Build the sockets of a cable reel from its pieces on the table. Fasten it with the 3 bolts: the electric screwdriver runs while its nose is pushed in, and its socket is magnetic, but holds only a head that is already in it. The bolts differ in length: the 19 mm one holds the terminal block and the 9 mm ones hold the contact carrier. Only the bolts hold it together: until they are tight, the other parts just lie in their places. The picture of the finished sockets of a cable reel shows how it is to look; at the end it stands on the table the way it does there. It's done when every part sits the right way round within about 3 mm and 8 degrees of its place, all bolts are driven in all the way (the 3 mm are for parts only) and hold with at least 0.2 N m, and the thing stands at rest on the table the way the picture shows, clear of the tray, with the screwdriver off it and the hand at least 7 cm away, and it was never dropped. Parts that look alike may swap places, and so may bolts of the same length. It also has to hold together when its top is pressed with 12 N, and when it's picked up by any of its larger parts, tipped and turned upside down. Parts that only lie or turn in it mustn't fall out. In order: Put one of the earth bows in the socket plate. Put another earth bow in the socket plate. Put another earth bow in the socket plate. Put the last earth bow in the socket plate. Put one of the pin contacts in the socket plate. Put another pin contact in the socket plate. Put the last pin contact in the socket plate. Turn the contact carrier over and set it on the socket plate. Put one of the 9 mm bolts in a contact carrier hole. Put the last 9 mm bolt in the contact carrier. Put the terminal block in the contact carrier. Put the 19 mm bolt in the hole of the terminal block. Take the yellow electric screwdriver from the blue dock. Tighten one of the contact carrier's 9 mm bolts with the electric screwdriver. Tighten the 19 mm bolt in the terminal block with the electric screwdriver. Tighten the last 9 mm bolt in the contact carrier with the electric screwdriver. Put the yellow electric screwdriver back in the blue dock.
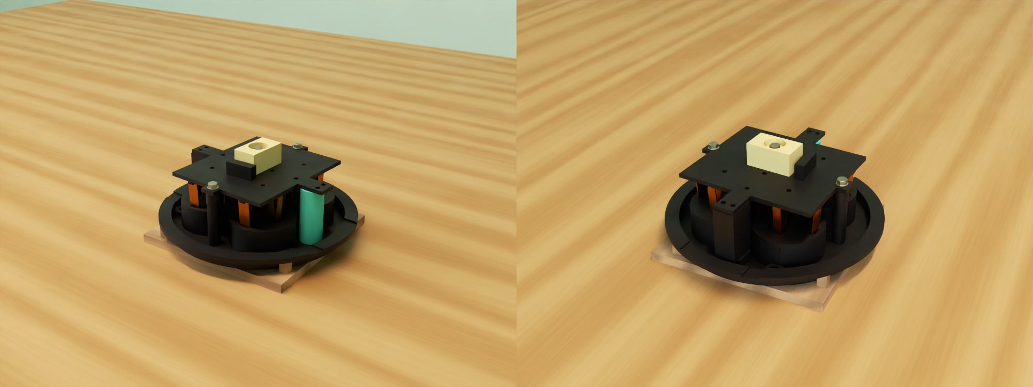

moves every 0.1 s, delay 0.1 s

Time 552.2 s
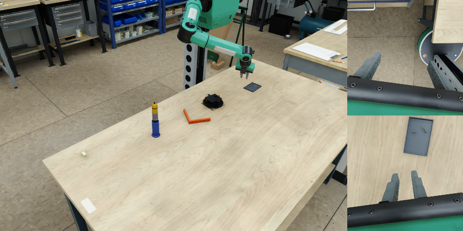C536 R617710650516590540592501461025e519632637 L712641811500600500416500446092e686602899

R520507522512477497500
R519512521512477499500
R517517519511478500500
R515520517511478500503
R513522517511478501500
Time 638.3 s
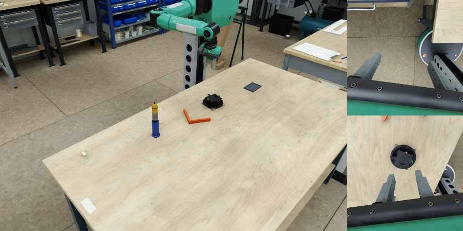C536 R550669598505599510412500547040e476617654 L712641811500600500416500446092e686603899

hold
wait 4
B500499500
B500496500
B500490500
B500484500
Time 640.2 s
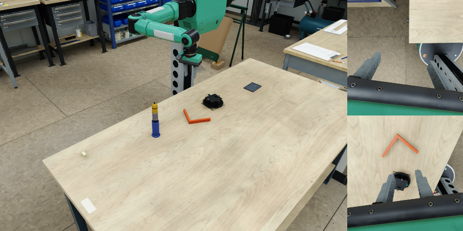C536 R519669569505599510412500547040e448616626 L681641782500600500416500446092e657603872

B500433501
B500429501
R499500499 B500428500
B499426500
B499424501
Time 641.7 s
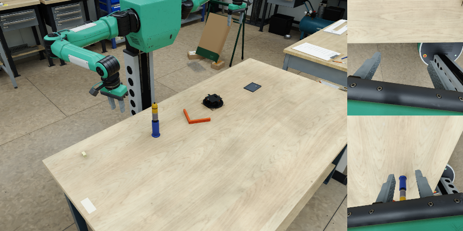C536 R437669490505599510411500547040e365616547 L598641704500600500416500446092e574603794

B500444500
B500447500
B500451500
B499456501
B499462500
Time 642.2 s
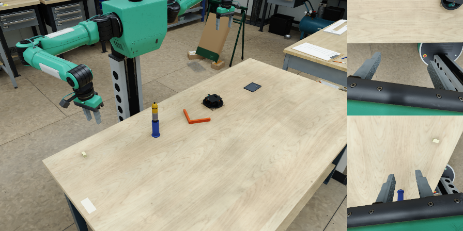C536 R416669470505599510411500546040e344616527 L577641684500600500416500446092e552603774

B500466500
B500472500
B500477501
B500483500
B500490500
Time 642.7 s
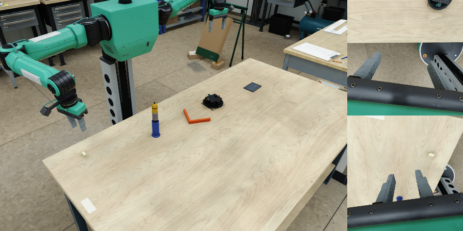C536 R405669459505599511411500546040e332616515 L566641674500600500416500445092e540603762

B500496500
hold
hold
hold
hold
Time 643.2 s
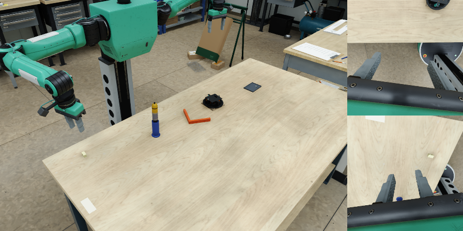C536 R404668458505599510411500546040e330616513 L565641673500600500416500445092e538603761

hold
hold
hold
hold
hold
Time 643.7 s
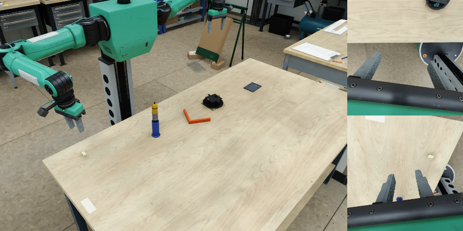C536 R404669458505599510411500546040e330616513 L565641673500600500416500445092e538603761

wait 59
R500500501499499500500
R501501502499496500500
R501505502497491500500
R500509503495486500500
R498514504493481500500
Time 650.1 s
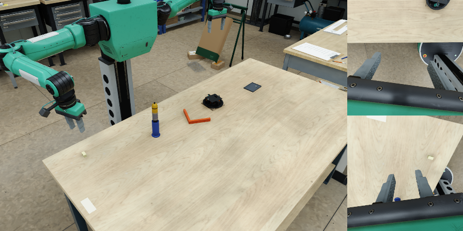C536 R405670458504600509409501541040e330617513 L565641673500600500416500445092e538603761

R497519504492477499500
R497522504492475497500
R498525503493474495500
R500527502493474493500
R501529503494474492500
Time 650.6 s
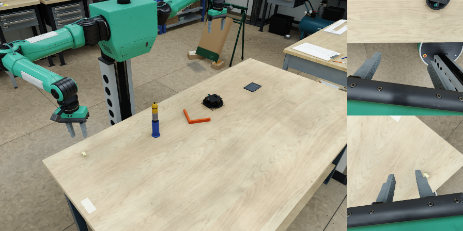C536 R404680460507600498400507499040e325618517 L565641673500600500416500445092e538603761

R501531504495474491500
R500531505496474490500
R499531506496475490503
R498530508496475491500
R496528510495476491500
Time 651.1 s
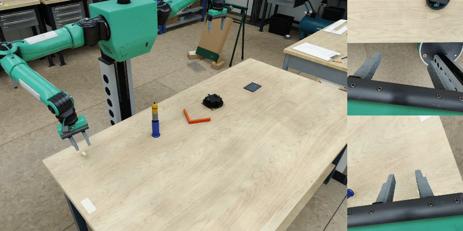C536 R405697462524597496414520453040e321619520 L565641673500600500416500445092e538603761

R495524511494477491496
R494520512494477491500
R493515513493477491500
R492510514492477490500
R491505515492478489500
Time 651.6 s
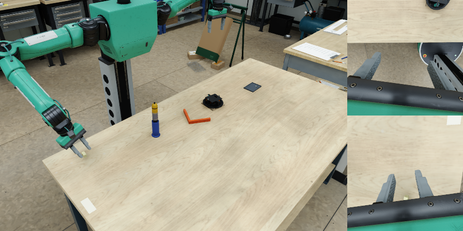C536 R402710467540592501446524419039e318618523 L565641673500600500416500445092e538603761

R491501516492478488500
R491498516492478488500
R492497517493478487503e491500510
R491497517493478486500 Le501501499
R491498518494479486496
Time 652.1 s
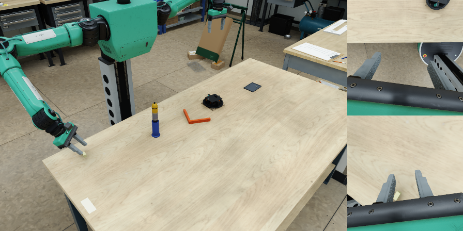C536 R398711476557582508487519403042e313616529 L565641673500600500416500445092e538604760

R491500517495480486500
R491507517497480486500
R493513516498481487500
R493518514499483488500
R493523513499485489500
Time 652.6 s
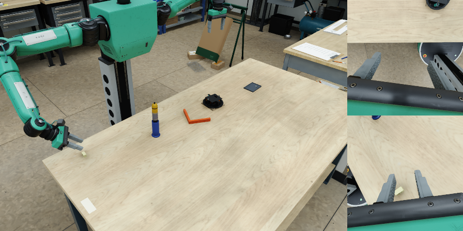C536 R393714484570567526527510404038e313617528 L565641673500600500416500445092e538603760

R492525512500485489500
R490524513500485490500e526513477
R491521513501486491500 Le501500500
R493519512501488492500
R495514510501491494500
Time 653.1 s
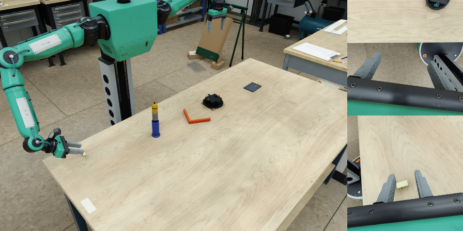C536 R389726491571553546553503415038e325624518 L565641672500600500416500445092e538602761

R496508506501494496500
R497504504
R499501502500499499500
hold
hold
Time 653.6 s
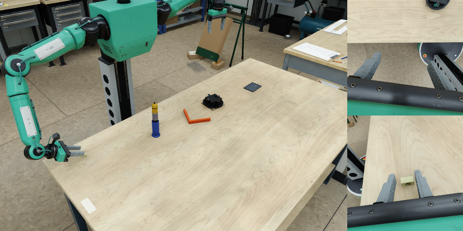C536 R387731493570547554561500421038e330629514 L565641673500600500416500445092e538603761

R500499501
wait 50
R500500501
R500502500
R500504500
R500504500
R500504501
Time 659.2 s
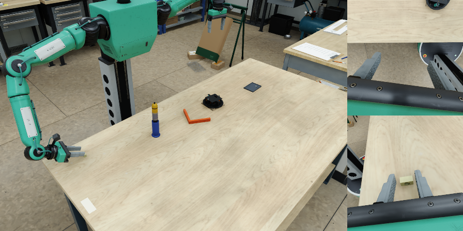C536 R387732493570547554561500421038e330630514 L565641673500600500416500445092e538603761

R499504501
R499504501500499500500
R500504501
R500505501
R500505500
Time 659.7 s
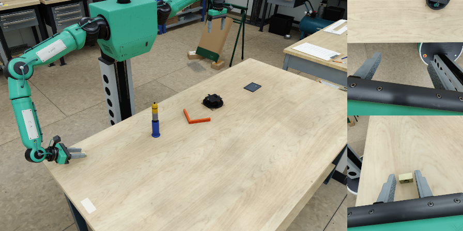C536 R387735493570547554562500421038e332632513 L565641673500600500416500445092e538603761

R500505500
R500504500
R499503501
R499502501
hold
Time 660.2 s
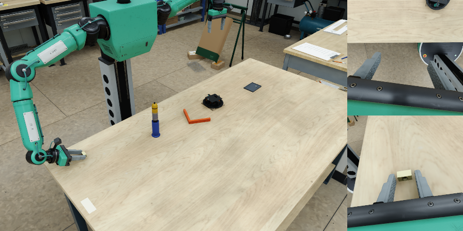C536 R387737493570547554562500421038e334634512 L565641673500600500416500445092e538603761

R500500500
R500501500
R500499501
R500499500
hold
hold
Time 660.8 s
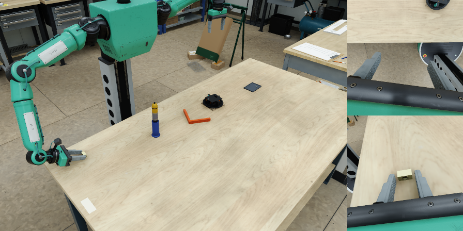C536 R387738493570547554562500421038e334634512 L565641673500600500416500445092e538603761

R499499501
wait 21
R500499500500500500496
R499499500
hold
hold
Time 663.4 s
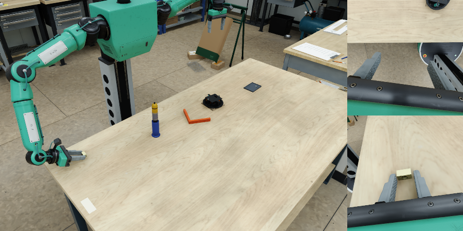C536 R387738493570547554562500421034e334634512 L565641673500600500416500445092e538603761

R499499501500500500495
hold
R499499501500500500497
hold
R500500501500500500490
hold
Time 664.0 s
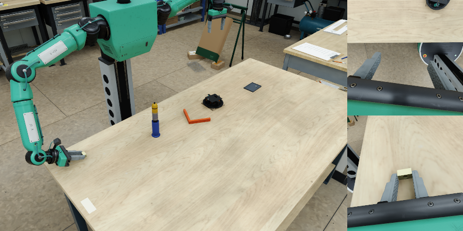C536 R387738493570547554562500421027e334634512 L565641673500600500416500445092e538603761

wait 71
R500499501
R499496502
R499491503
R496482505
R495474507
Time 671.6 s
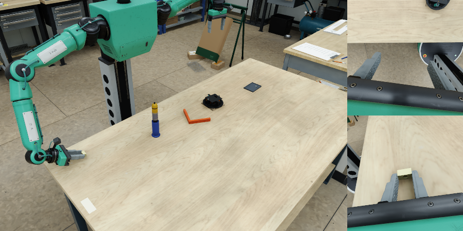C536 R387736493570547554562500421027e333633513 L565641672500600500416500445092e538603761

R492469509
R492468509
R492468509
R492468509
R492469509
